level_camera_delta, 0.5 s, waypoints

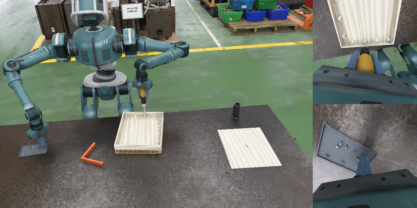R -684 1017 1175, 0 100 0, 57 1 82, 0. L -114 864 1395, -1 100 0, -94 -1 35, 36. Base. Camera 1035, -2 55 84, 100 4 0

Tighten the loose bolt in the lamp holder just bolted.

R499505502501500500514 L500503499500500500464 B500500500
